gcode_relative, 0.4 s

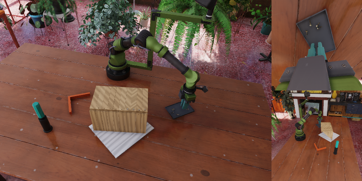R 227 477 44, 0 -1 -100, -89 -46 0, 11. Camera 1028 377 887, -70 -17 -70, -25 97 2

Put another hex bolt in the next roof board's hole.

G91 G1 X-0.4 Y1.3 Z-4.2 A-0.1 B0.1 C-1.0 S11.0
